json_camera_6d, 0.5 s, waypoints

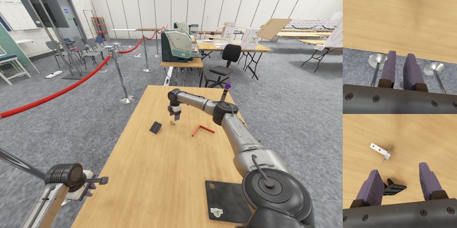R 23 15 850, 0 81 59, 48 51 -71, 60. L -365 340 506, 0 76 66, -10 65 -75, 16. Base. Head -60 41. Camera 1447, 0 -75 -66
{"right": {"position": [0.023, 0.015, 0.850], "rotation": [0.878, -0.282, 0.388, 0.479, 0.514, -0.711], "gripper": 0.060}, "left": {"position": [-0.365, 0.340, 0.506], "rotation": [0.995, 0.067, -0.076, -0.101, 0.652, -0.751], "gripper": 0.016}, "base": [0.000, 0.000, 0.000], "head": [-1.055, 0.721]}

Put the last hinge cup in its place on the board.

{"right": {"position": [0.033, -0.011, 0.879], "rotation": [0.905, -0.283, 0.319, 0.426, 0.599, -0.678], "gripper": 0.060}, "left": {"position": [-0.365, 0.340, 0.506], "rotation": [0.995, 0.067, -0.076, -0.101, 0.652, -0.752], "gripper": 0.016}, "base": [0.000, 0.000, 0.000], "head": [-1.054, 0.721]}
